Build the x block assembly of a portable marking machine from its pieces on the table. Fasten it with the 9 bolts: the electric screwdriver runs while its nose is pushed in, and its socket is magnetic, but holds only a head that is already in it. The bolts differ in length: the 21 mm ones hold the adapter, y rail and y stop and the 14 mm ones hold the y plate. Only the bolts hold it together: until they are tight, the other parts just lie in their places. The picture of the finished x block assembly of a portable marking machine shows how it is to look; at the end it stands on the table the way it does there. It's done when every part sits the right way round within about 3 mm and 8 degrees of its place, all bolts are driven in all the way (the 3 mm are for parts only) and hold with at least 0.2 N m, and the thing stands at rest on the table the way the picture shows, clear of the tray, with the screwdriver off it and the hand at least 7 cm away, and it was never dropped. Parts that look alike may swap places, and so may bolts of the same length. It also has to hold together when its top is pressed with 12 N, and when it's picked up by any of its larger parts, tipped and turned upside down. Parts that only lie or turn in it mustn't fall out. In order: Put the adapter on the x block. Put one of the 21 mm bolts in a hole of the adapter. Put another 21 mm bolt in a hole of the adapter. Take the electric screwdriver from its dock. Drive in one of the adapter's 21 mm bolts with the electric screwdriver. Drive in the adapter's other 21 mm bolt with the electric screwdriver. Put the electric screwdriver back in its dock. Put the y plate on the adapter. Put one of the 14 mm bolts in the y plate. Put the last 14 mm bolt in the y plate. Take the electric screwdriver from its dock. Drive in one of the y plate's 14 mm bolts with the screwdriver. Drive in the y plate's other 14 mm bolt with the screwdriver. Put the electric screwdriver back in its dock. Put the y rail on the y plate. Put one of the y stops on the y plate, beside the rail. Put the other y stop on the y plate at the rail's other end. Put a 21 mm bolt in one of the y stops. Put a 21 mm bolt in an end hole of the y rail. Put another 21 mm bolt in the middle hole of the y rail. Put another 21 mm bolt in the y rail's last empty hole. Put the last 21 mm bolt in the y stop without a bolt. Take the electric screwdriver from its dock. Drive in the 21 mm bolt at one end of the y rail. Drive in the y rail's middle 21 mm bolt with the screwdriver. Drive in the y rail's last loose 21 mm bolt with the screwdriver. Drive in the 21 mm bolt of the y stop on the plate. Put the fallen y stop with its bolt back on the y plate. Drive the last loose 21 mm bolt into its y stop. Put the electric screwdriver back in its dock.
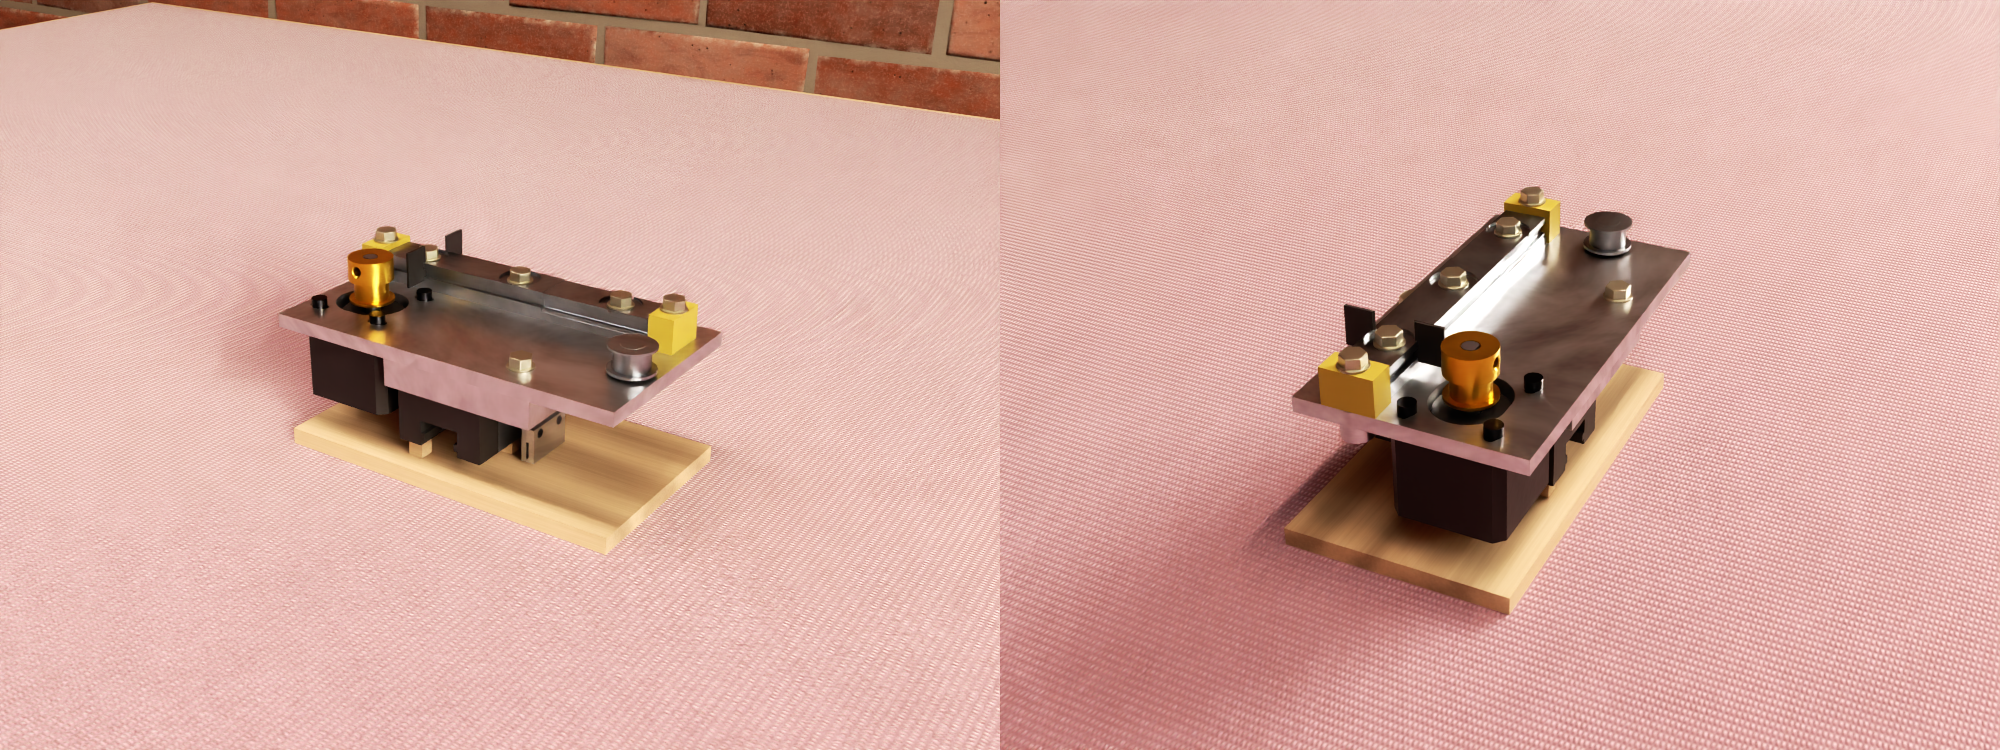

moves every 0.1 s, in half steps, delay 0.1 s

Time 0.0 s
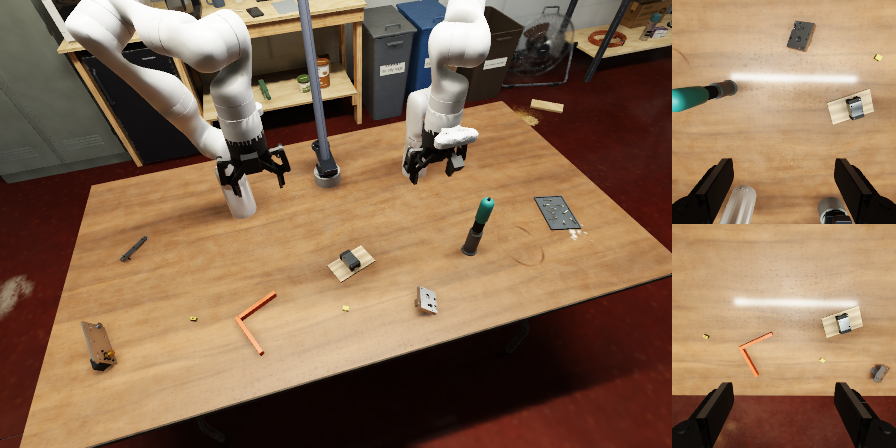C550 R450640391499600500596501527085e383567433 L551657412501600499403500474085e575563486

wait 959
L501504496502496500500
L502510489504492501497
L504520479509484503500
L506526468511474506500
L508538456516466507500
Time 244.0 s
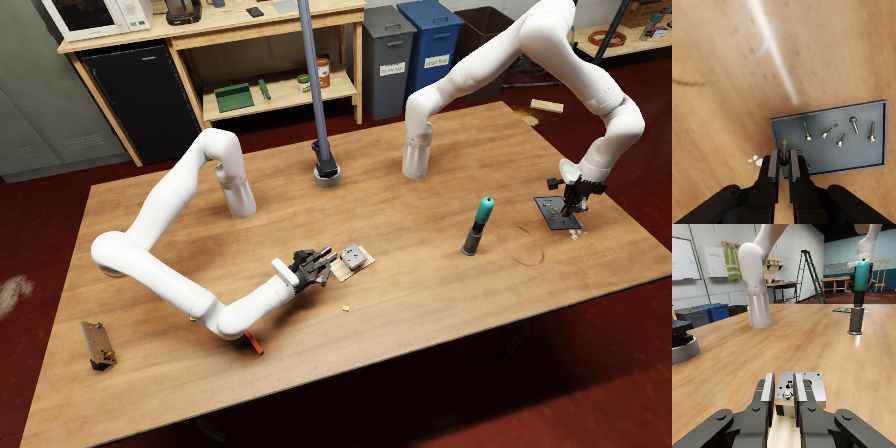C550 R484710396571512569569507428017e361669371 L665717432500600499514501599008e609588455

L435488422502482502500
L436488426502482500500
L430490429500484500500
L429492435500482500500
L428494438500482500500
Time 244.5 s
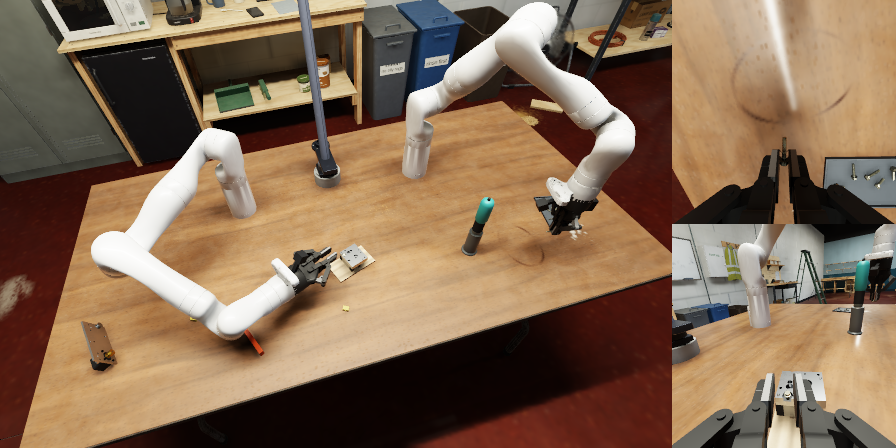C550 R484710396571512569569507428017e361669371 L648714413499600500498500600008e595587446

L422494441500482500500
L419494445500480500500
L414494449500480500500
L408498453500482500500
L405498458500482500500
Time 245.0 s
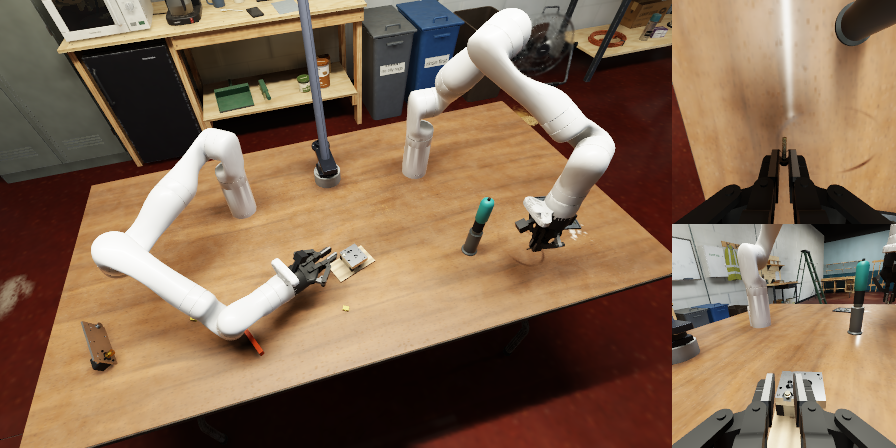C550 R484710396571512569569507428017e361669371 L627713397500600499480500598008e580587440

L404496462500480500500e429500490
L405500468500480502500
L406506474500480502500
L407510480500480500500
L403508483500482500500
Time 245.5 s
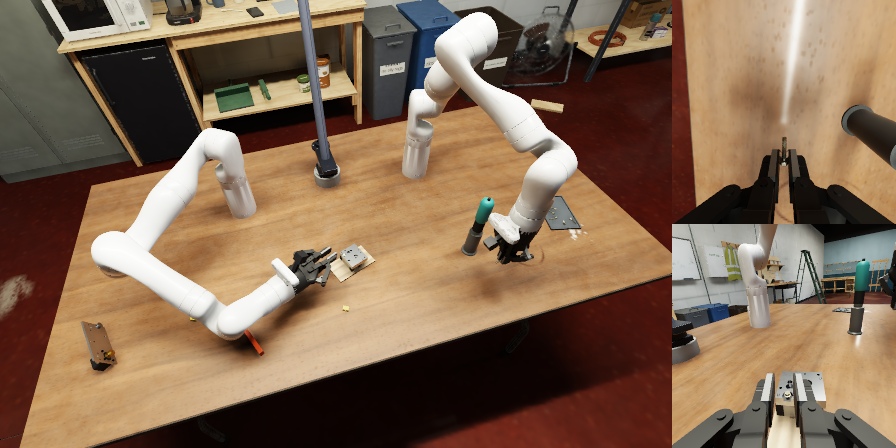C550 R484710396571512569569507428017e361669371 L602713388499600499462500593008e562587438

L405508491500482500500
L404510495500482500500
L402512499500482500500
L402514499500482500500
L403516503500482500500
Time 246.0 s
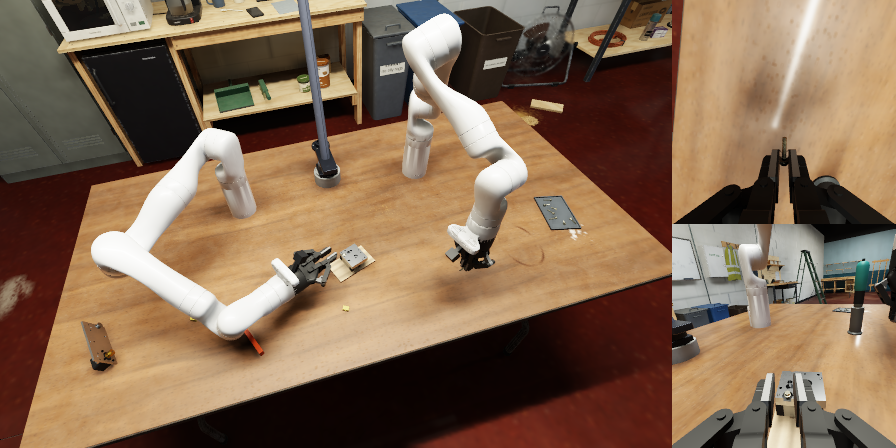C550 R484710396571512569569507428017e361669371 L576716386500600499447501585008e545588440

L403514505500484500500
L408514508500484500500
L411516514500484502500
L412520518500484502500
L414520520498486500500
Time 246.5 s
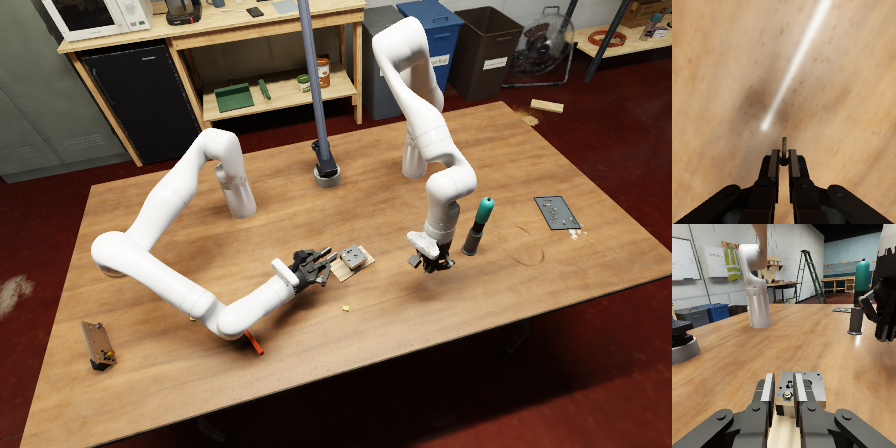C550 R484710396571512569569507428017e361669371 L552720388500600499434500575008e530589444

L427524523500488500500
L443524522500492500500
L462526515500494502500e469514506
L473528509
L491530506
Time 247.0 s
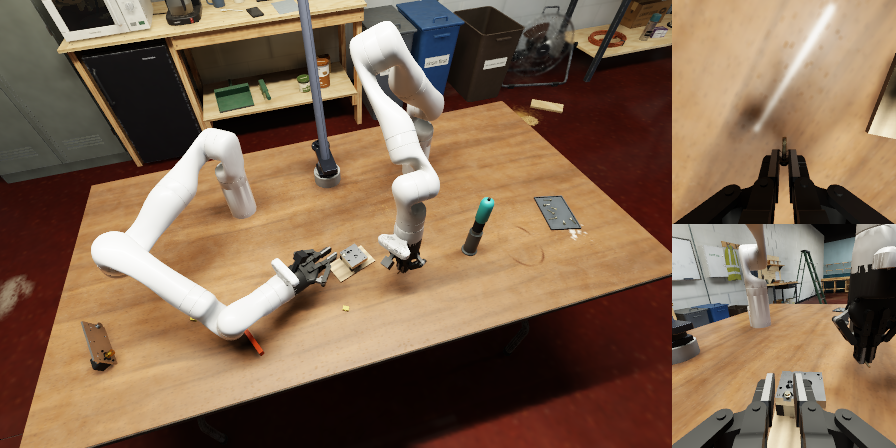C550 R484710396571512569569507428017e361669371 L536726393500600499428501569008e518592448

L496528501500500500500
L500522500
L498518500
L500510498
L500508500
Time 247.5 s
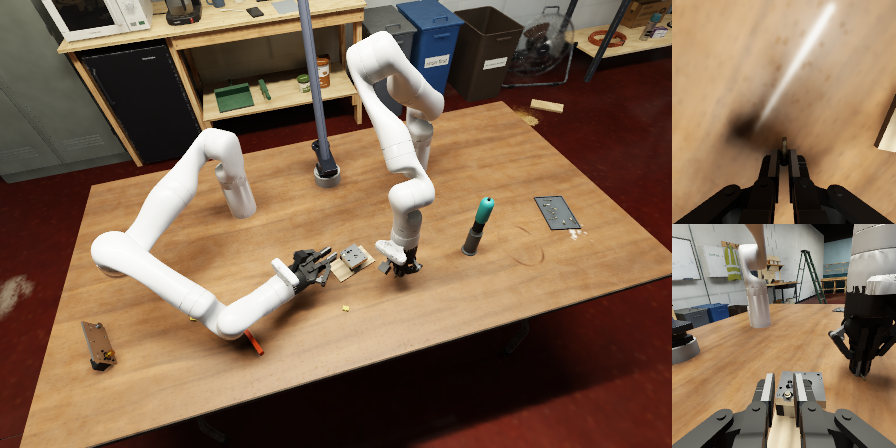C550 R484710396571512569569507428017e361669371 L535733393500600499428500569008e516596445

hold
L500504500
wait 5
L500504500500500500514
L500504500500500500506
hold
hold
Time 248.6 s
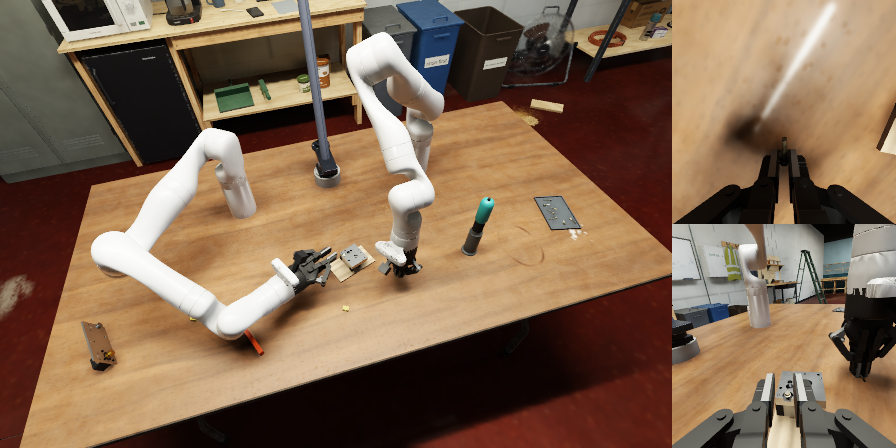C550 R484710396571512569569507428017e361669371 L534733393500600499428500569013e516596445

hold
L502504500
L502500500500500500508
L502490502
L502478502
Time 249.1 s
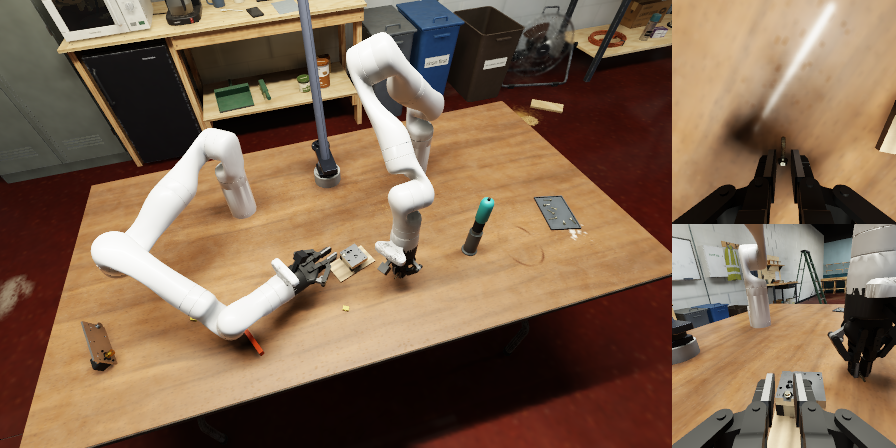C550 R484710396571512569569507428017e361669371 L535733393500600499428500569014e516596445

L500462500498500500500
L500458500
L500466500
L500478498
L500490500
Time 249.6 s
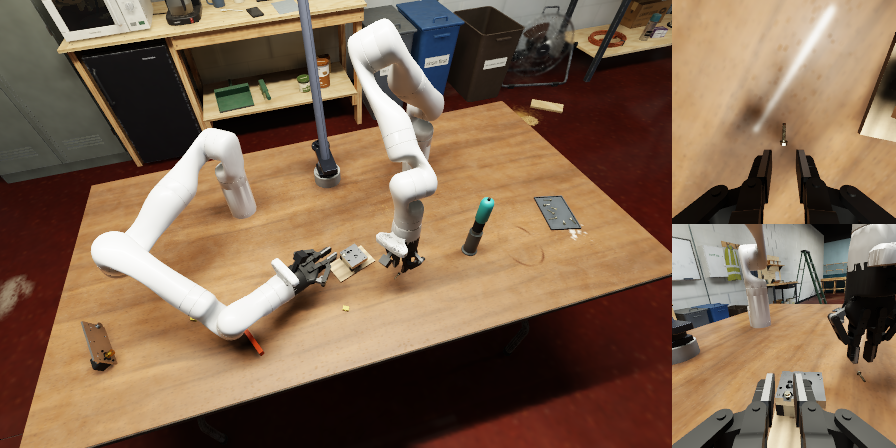C550 R484710396571512569569507428017e361669371 L535724393500600498428501569022e517591450

hold
hold
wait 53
L502498500
L506492501500498500500
R502500500 L513482502500494500540
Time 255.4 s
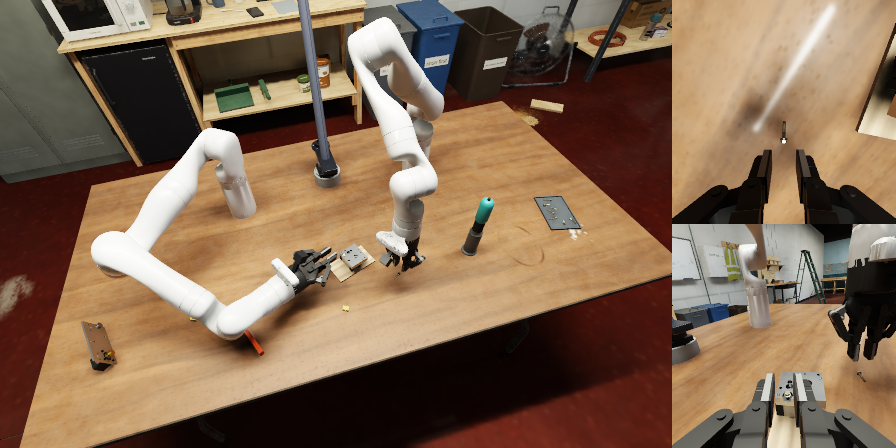C550 R484710396571512569569507428017e361669371 L535723393500600499428501569022e517591450

R508498501495500505500 L521466504500488500540
R520498500490498510505 L530454509500484500540
R533494502483498517500 L539442515500480500524
R547496500476498527500 L548436520502476500500
R559496498468498534500 L555430523502472500500
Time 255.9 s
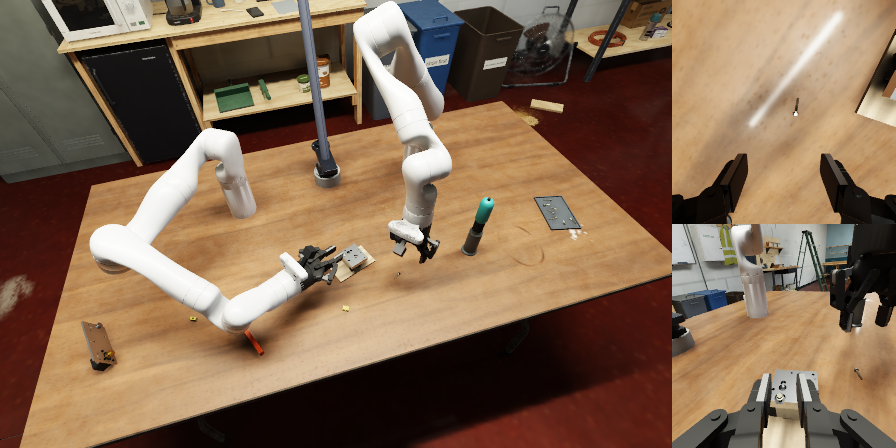C550 R489709396569524568569507428022e365661369 L542712396500600498419501558065e520585455

R569500500460496540500 L561428522502470500500
R573506499457496544500 L560426520500470500500
R575508499455496545500 L560428518500468500500
R575512497453496545500 L560432520502468500500
R574514495453496543500 L563438521502468500500
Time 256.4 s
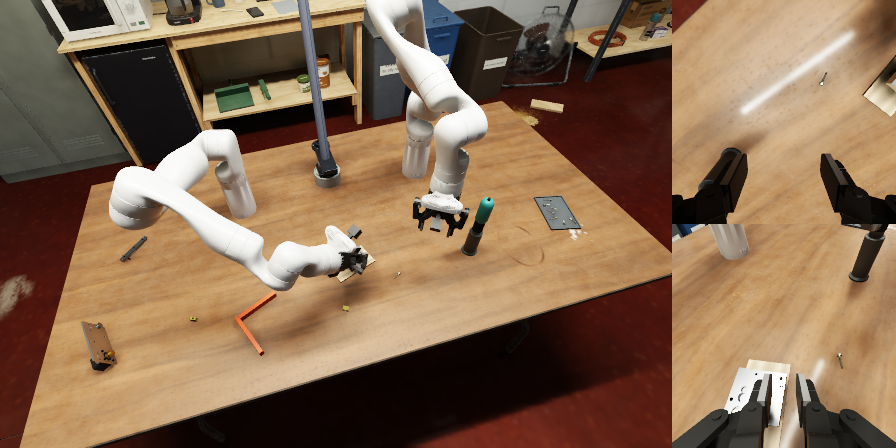C550 R507711396548569553570506428022e396623371 L558693401500600498406501533065e528576465

R572516495456496540500 L563442521502468498500
R568520494458496538500 L561446522502468498500
R568524494458496538500 L561448522502468500500
R569530498458498536500 L569450522502466500500
R559536502461498531500 L569454524500466500500
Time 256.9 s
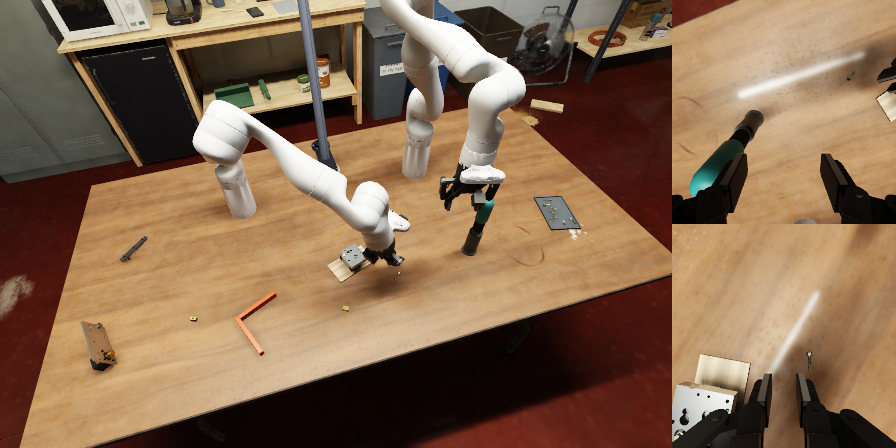C550 R526716394517596522571504429022e440602391 L575677408501600499400501504065e534571471

R545542502468498526500 L568464526502466500500
R528542499479498520500 L563478521502470500500
R516538499486498513500 L551492515502476500500
R506528499 L536504510500484500500
R501520504 L521512504500490500500
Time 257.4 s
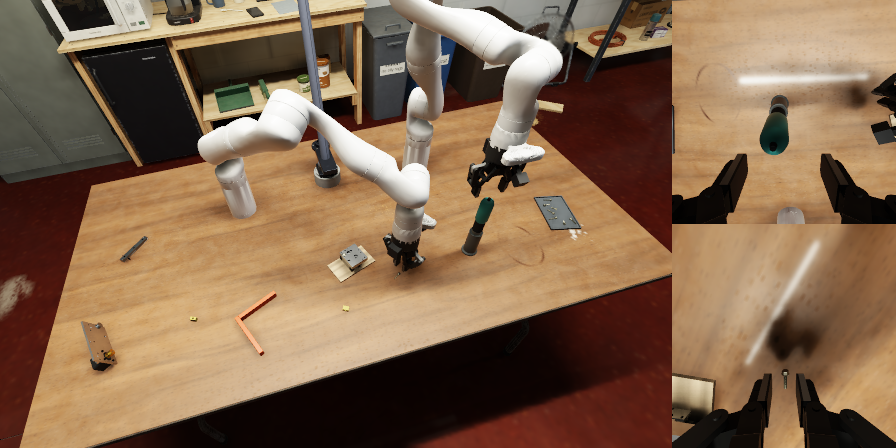C550 R535725395500600501572501430022e467607406 L591671413501600499403501477065e540569471

L509516503
L502514502
hold
L500502500
L500500500
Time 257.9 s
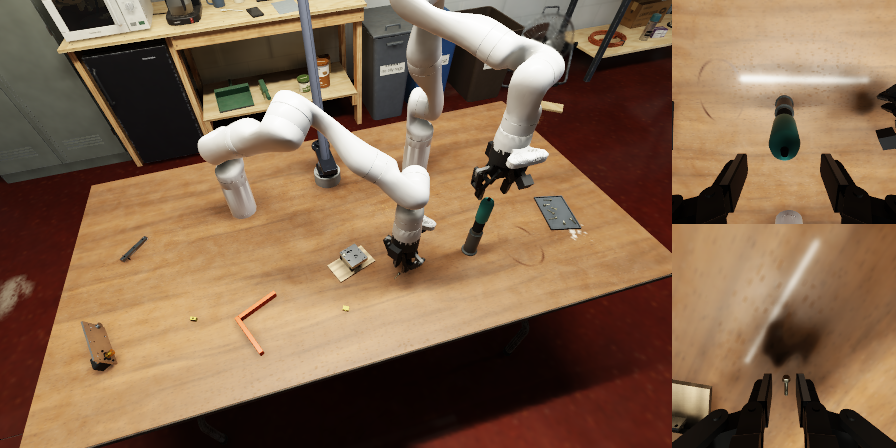C550 R535726395500600501572501430022e468608407 L593674414501600499403501475065e540570469

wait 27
R500502500500500500496
R500504500
R498508498
R497512496
R497516496
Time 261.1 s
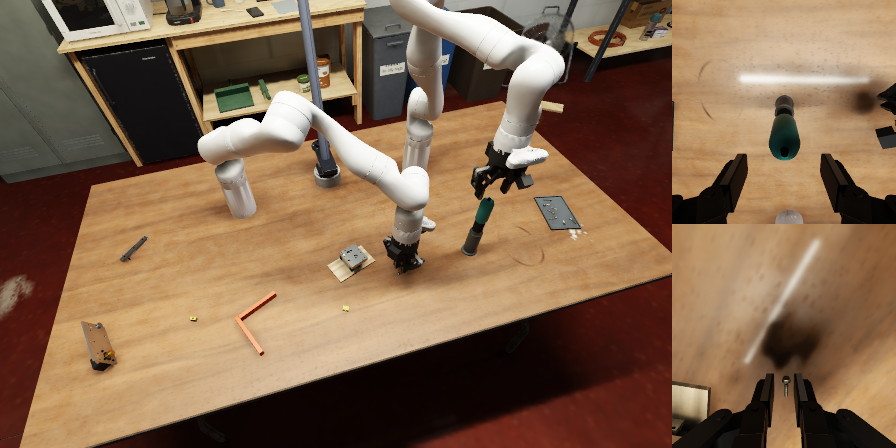C550 R535727395500600501572501430018e468608406 L593674414501600499403501475065e540570469

R500518498
R500516500
R502514500
R502510498
R502510498
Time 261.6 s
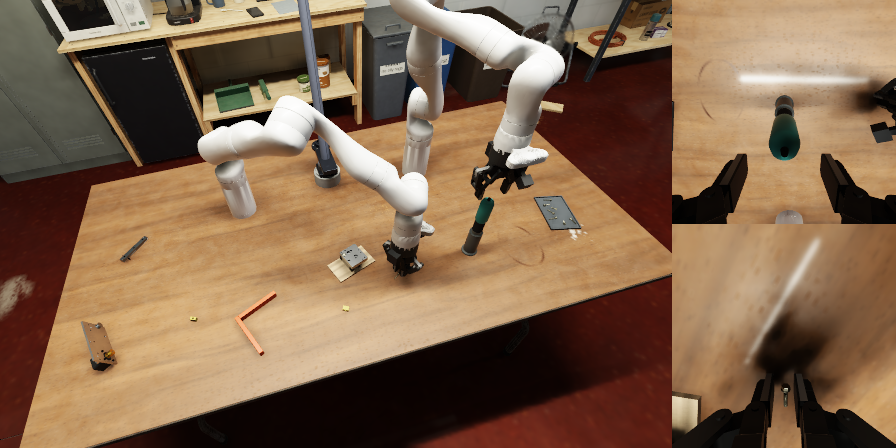C550 R535732394500600501572501430018e469610406 L593674414501600499403501475065e540570469

hold
R500504500
R500504500500500500482
hold
hold
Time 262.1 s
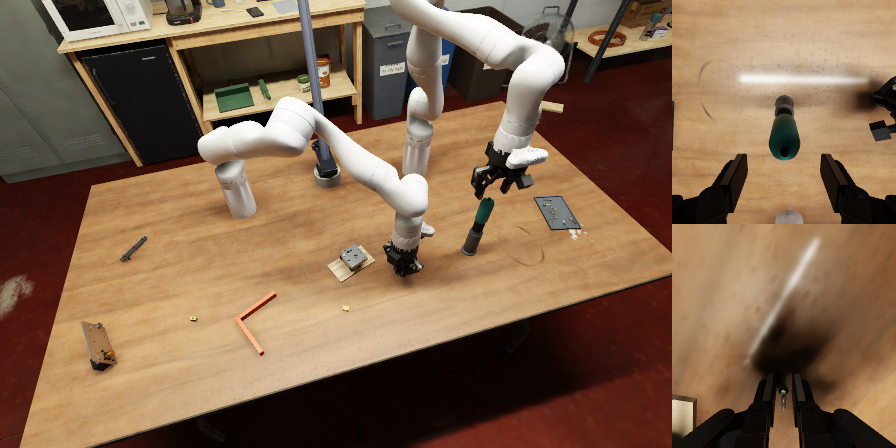C550 R535732394500600501572501430009e470611405 L593674414501600499403501475065e540570469

hold
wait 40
R498500500
R496494501
R494482501502500500500
R494470499505500495500
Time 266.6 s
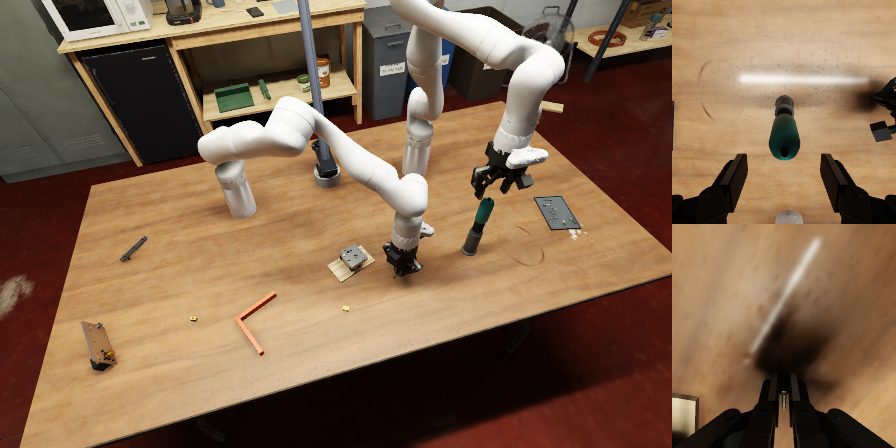C550 R535732394500600501572501430008e470611405 L593674414501600499403501475065e540570469

R488462500510500490500
R477460506519498482500
R469458510530496472500
R461456507536496465500
R455464508542494460500
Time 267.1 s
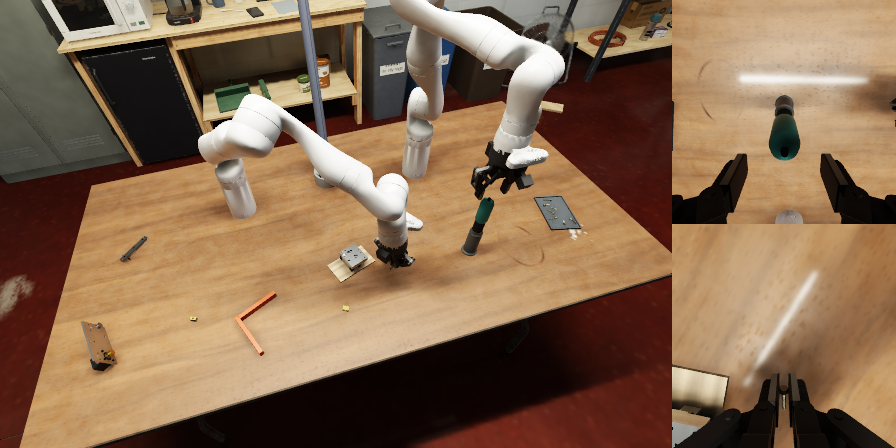C550 R529722396515597517573501432008e455604398 L593674414501600499403501475065e540570469

R455470512545494457500
R451476513549496457500
R449474511549498457500
R449476509549498457500 L500500500
R449480511551498456500
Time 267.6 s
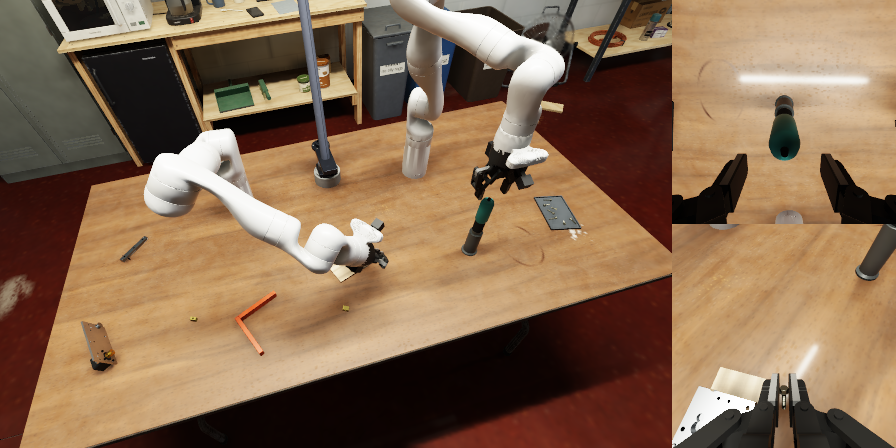C550 R517714398546572552576500435008e415618373 L593674414501600499403501475065e540570469

R447486510549500455500
R447490510547500457500
R455496508542500462500
R467502506535500469500
R476512504524498477500
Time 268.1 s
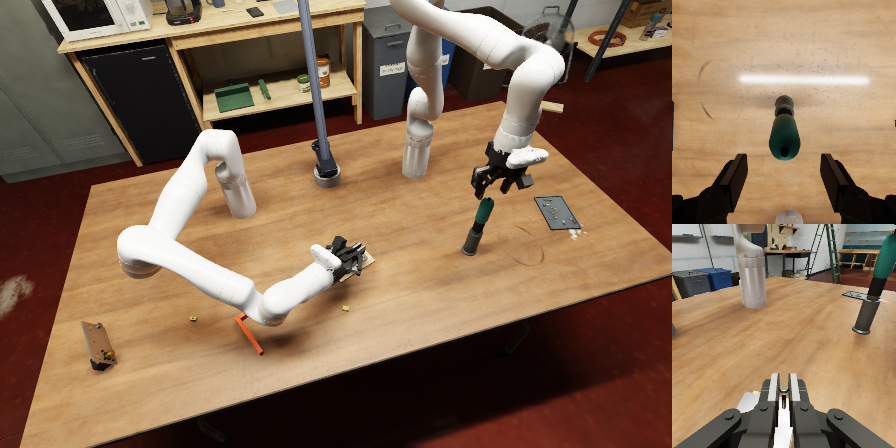C550 R504711400564526572575499434008e384657364 L593674414501600499403501475065e540570469

R485520505516498487500
R492522503509500494500
R496520501504500497500
R500514500
R500510502
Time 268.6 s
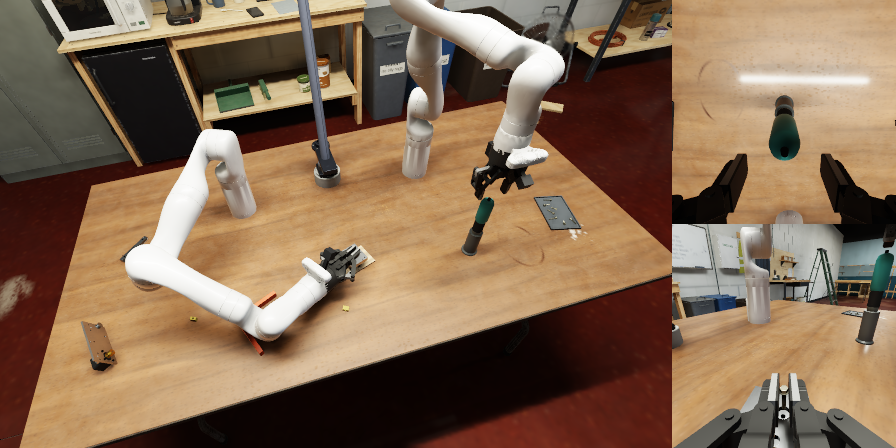C550 R501716401565513575575499434008e380675365 L593674414501600499403501475065e540570469

R500506502
hold
hold
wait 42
R500502500
R500504500
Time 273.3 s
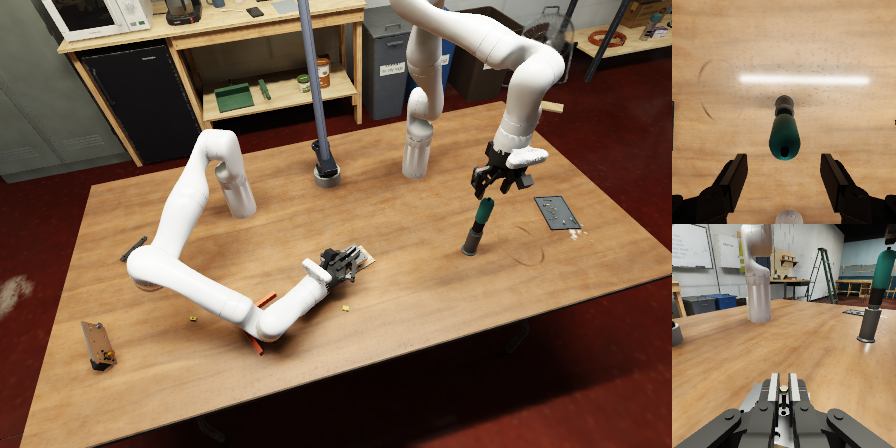C550 R501717401565513575576499435008e380676365 L593674414501600499403501475065e540570469

hold
R500504502
R500506502
hold
R500502500
